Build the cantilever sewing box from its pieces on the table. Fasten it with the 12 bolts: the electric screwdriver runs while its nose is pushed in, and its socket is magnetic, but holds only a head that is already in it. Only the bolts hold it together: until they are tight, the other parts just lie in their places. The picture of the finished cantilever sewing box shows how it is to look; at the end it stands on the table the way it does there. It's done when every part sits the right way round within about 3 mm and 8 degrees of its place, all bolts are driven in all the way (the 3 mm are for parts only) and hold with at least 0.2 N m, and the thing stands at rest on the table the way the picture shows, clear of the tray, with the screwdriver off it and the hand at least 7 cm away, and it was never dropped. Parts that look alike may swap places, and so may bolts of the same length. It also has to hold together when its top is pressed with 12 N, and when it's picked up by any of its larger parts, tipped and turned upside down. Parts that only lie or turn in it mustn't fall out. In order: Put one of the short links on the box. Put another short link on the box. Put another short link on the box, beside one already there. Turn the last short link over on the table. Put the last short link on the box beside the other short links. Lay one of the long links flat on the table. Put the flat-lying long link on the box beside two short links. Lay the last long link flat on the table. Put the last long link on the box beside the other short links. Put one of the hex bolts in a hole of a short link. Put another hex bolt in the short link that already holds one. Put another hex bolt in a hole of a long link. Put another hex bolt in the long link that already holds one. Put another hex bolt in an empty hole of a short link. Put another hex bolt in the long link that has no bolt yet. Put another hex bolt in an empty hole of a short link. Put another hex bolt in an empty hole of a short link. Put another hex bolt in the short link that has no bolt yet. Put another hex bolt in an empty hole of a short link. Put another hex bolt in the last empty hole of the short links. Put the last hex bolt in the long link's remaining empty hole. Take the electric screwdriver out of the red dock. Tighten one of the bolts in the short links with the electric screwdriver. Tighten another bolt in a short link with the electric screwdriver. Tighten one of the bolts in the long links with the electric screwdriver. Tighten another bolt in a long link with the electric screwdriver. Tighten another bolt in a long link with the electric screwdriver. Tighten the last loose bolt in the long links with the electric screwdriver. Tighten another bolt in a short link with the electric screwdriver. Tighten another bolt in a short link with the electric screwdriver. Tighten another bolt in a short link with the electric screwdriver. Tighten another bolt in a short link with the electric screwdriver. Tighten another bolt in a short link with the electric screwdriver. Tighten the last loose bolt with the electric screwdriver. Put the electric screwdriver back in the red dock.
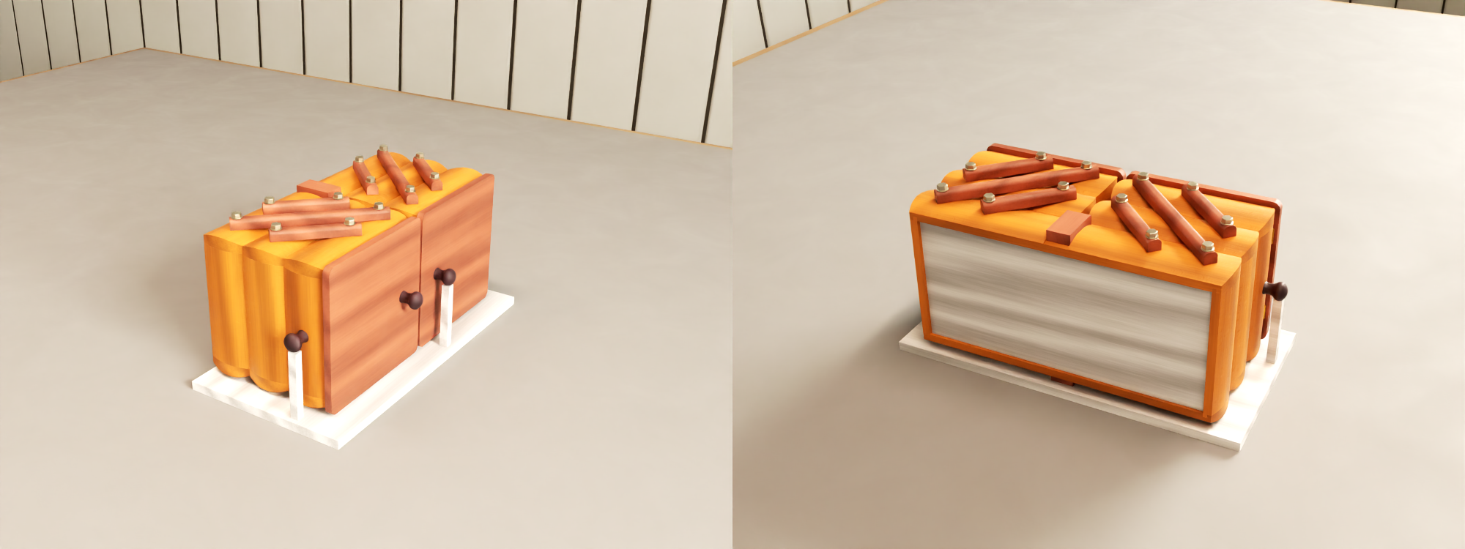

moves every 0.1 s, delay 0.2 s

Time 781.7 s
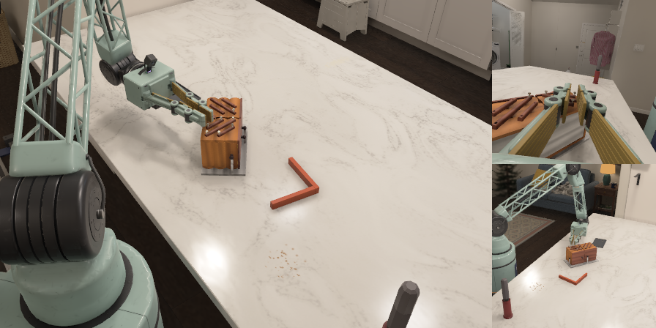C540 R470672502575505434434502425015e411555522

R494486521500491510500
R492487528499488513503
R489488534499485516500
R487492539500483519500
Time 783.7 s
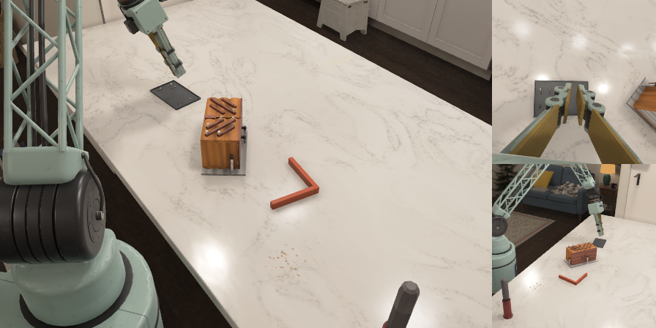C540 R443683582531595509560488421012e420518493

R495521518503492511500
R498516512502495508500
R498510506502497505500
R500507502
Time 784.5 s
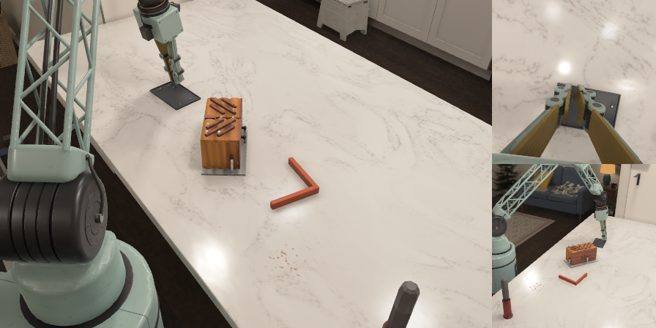C540 R440694590513598514570500429012e428524499

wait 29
R500501500
R500503500
R500505500
R500506501500499500500
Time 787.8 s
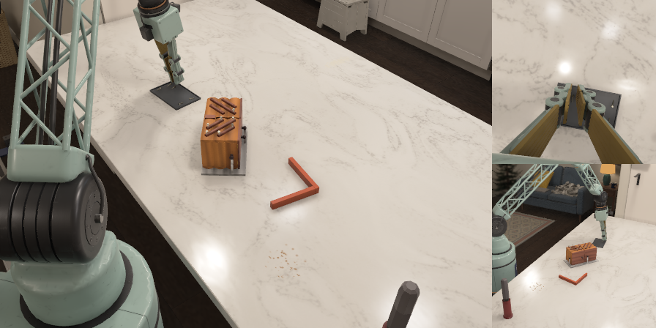C540 R440694590513598514570500429012e428525500

R500506500
R500505500
R500504500
R500504500
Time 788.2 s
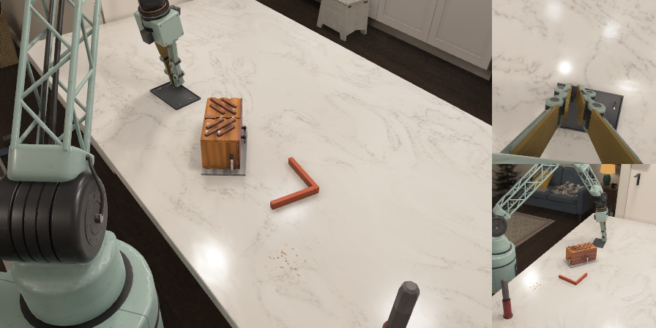C540 R440697591513598514571500430012e428526501

R500504500
R500503500
hold
hold
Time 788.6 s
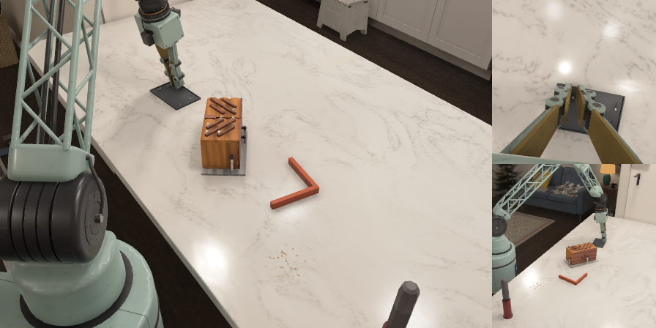C540 R440698591513598514571500430012e428527501

hold
R500501500500500500494
R500501500500500500494
R500501500500500500494
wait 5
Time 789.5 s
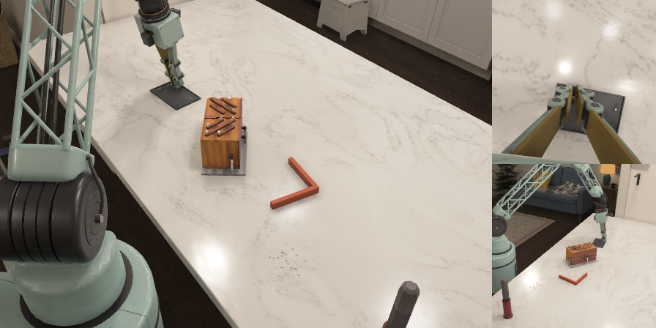C540 R440698591513598514571500430006e428527502

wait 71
R500499500
R500497499
R501493499500501499500
R503489499500503498500
R507485499500505495500
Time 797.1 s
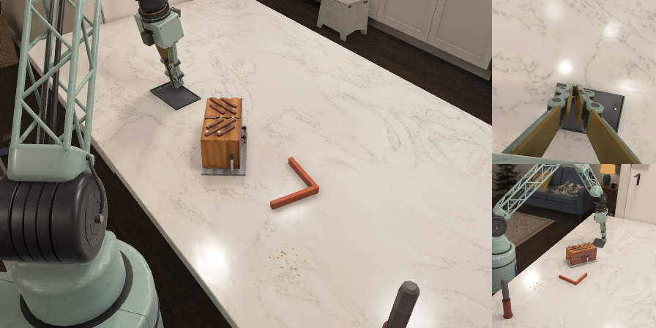C540 R440697590514598514571500429006e428526501

R512481497500507491500
R516479494500510487500
R520478492500513484500
R522478488500516481500
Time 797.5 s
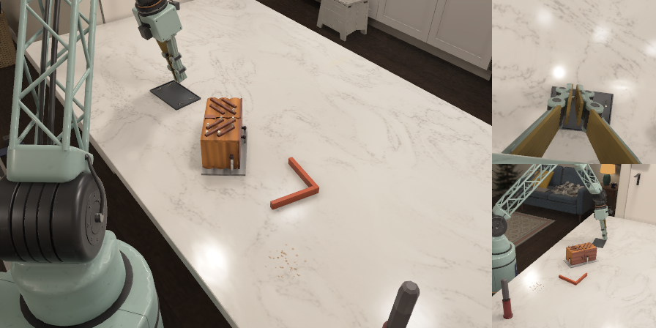C540 R444691589522597513565495424006e426524499

R525479485500517478500
R525480482500518477500
R525482480500518476500
R524483477500518476500
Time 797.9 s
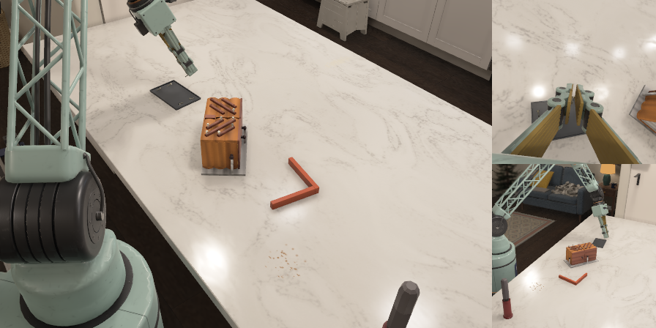C540 R455681582550586504539481410006e418523498

R523485474500518476500
R523485472499518476500
R522487470499518476500
R522488468499519476500
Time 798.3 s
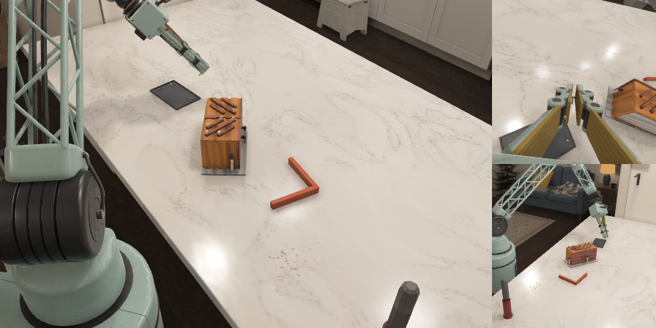C540 R464675573570570491512476404006e413527502

R522488465499519476500
R521489463499519476500
R520491461499519476500
R519493458498519476500
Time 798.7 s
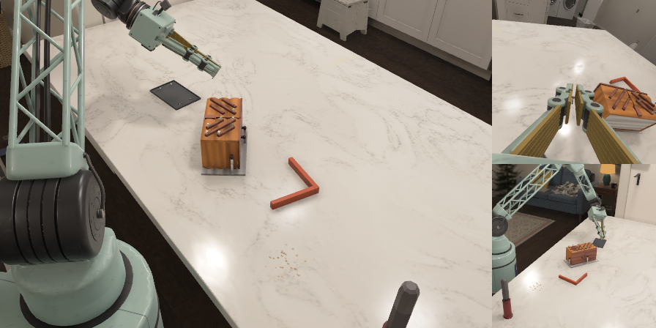C540 R474670557584544468476479405006e411540512

R518494457498518477500
R516497458498517479500
R513500461499516481500
R510503467499513485500
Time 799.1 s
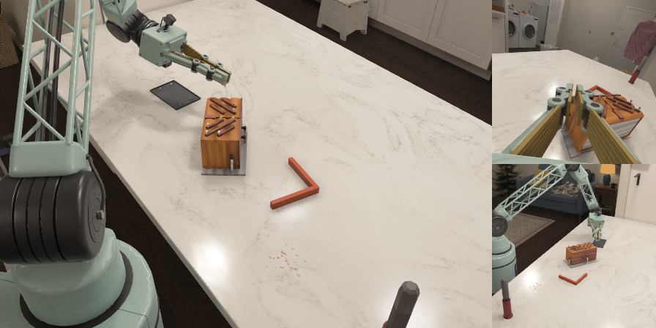C540 R481667542584522450451489413006e415549518

R508504473499510488500
R505505481499508492500
R503506489499505495500
R501505494
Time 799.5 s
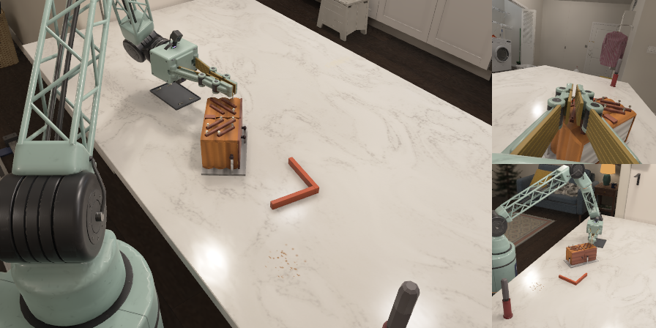C540 R486669529577506437437500423006e421559524

R501504498499501499500
hold
R500501500500501500500
hold
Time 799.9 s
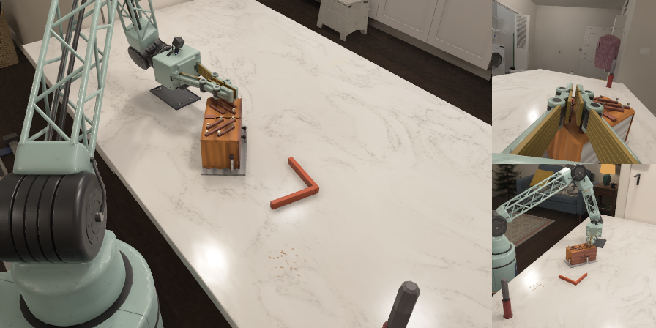C540 R486671527575503434434501425006e424564527

hold
R500500500
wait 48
R500500500498500501500
R500500500497500501500
hold
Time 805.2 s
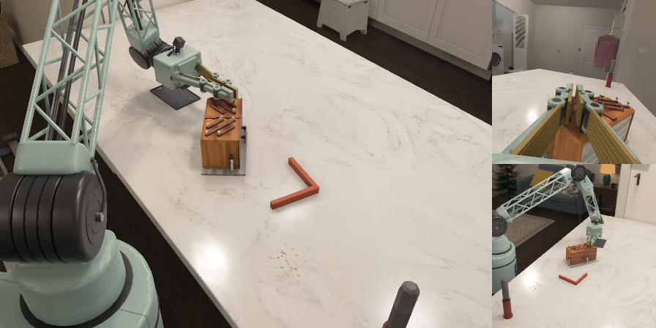C540 R486671527575503434434501425006e424564527

hold
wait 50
R500501501
hold
R500502500
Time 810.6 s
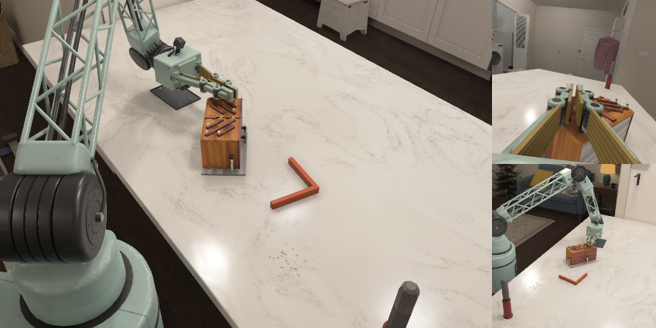C540 R486671527575502434434499425006e424565527

R500502499
hold
R500501500
R500501500
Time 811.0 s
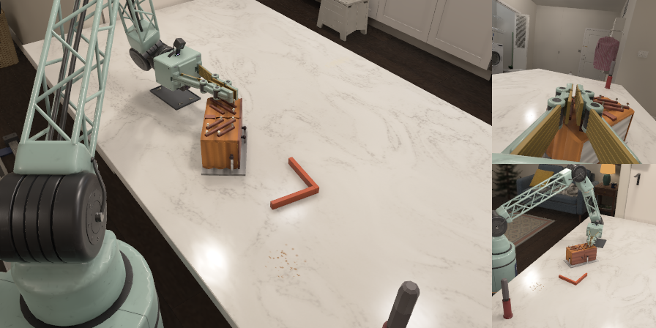C540 R486671527575502434434499425006e424565528

hold
hold
hold
hold
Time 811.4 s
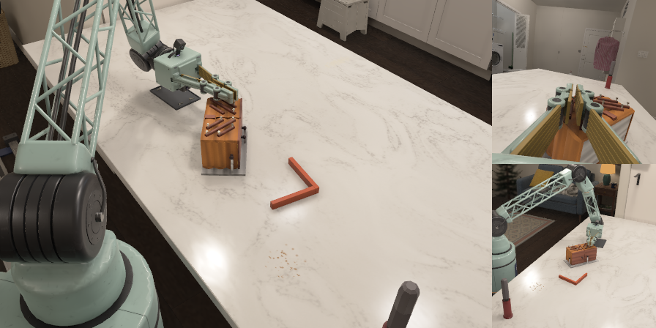C540 R486672527575502434434499425006e424566528

hold
hold
hold
hold
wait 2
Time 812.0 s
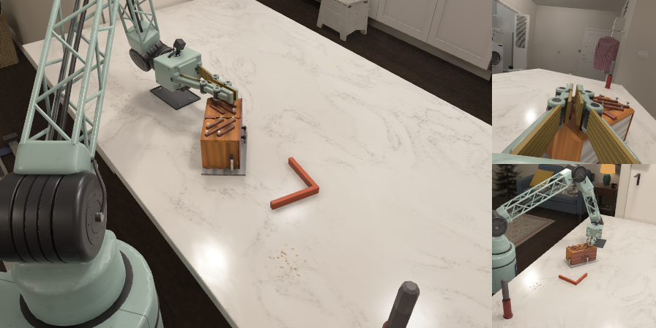C540 R486672527575502434434499425006e424566528

hold
hold
hold
hold
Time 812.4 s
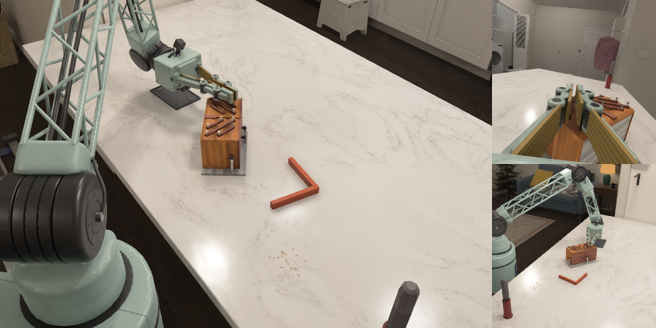C540 R486672527575502434434499425006e424566528

hold
hold
hold
hold
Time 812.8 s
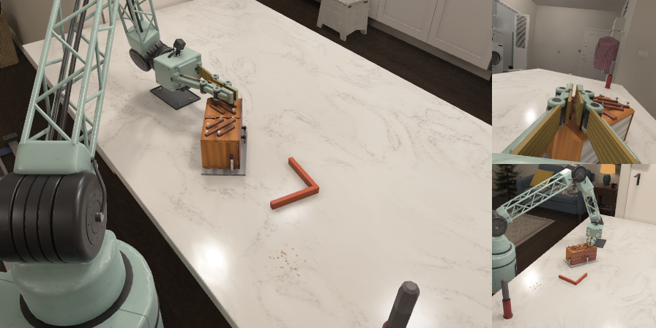C540 R486672527575502434434499425006e424566528

hold
hold
R500500500499500500500
R500500500498500500500
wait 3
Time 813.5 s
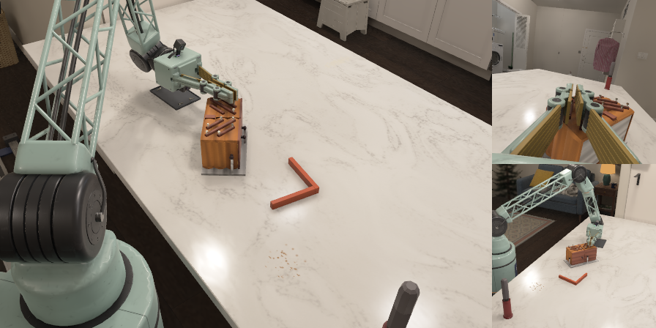C540 R486672527575501434434497425006e424566528

hold
hold
hold
hold
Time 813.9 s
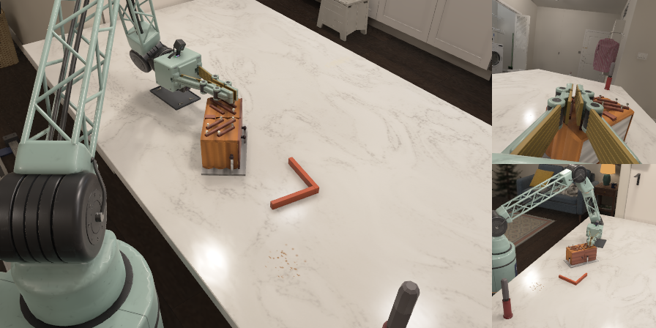C540 R486672527575501434434497425006e424566528

hold
hold
hold
hold
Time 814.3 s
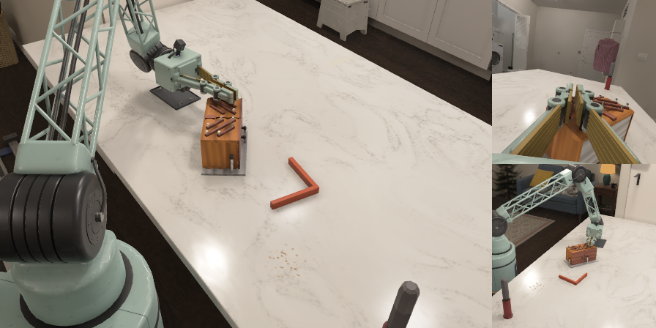C540 R486672527575501434434497425006e424566528

hold
hold
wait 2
R500501500
hold
